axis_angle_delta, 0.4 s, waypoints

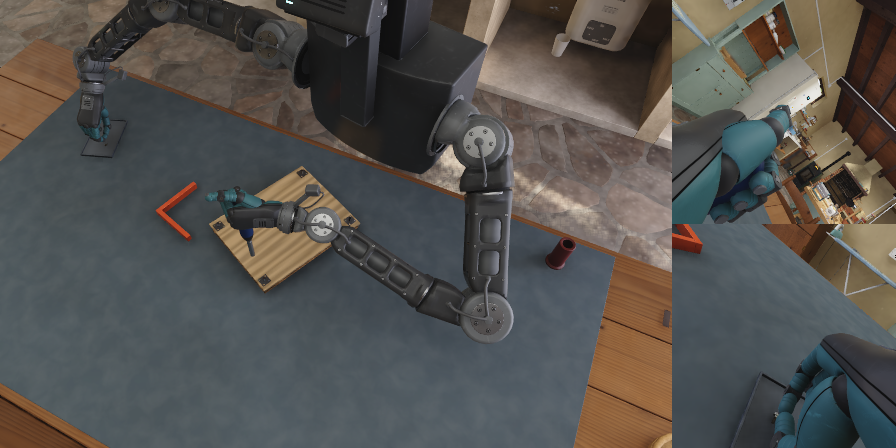R 296 -759 24, 5 4 -100, 90 43 7, 0, tips 18 38 106, 20 51 108, 7 44 67, -10 41 60. L 363 -147 345, -24 -97 6, -97 24 -6, 0, tips 55 -100 78, 22 -33 64, 5 -32 67, -11 -30 65. Base. Camera 742 409 1172, -44 -32 -84, -59 81 0

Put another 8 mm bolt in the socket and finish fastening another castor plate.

right position: 2.7 9.8 0.3; rotation: 0.32 -0.32 0.89 25.1; thumb: 0.0 0.2 -0.1; index: 0.0 -0.3 -0.2; middle: 0.0 0.0 0.0; ring: 0.0 0.0 0.0
left position: 0.0 0.0 0.0; rotation: 0.94 -0.03 -0.35 0.3; thumb: 0.0 0.0 0.0; index: 0.0 -0.2 -0.2; middle: 0.0 -0.4 -0.5; ring: 0.0 -0.2 -0.3
base: 0.0 0.0 0.0
